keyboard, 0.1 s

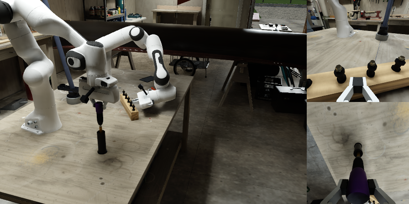R -239 500 1087, 0 100 0, -90 0 45, 34. L -118 682 1543, -97 19 -15, -15 0 99, 0. Camera 1511, 1 40 92, 100 -2 0

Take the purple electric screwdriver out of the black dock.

R> r14 x10
